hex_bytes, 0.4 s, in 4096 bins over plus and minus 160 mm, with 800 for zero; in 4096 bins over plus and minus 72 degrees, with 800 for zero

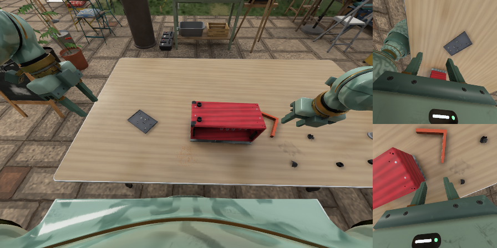R 391 382 257, 8 97 24, 96 -1 -27, 42. L -328 312 275, 22 97 -9, 6 8 100, 60. Base. Head 0 57. Camera 585, 0 84 54, 100 0 0

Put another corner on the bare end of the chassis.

7FD83A8058048017F89E3800800800800800800756800800800800800
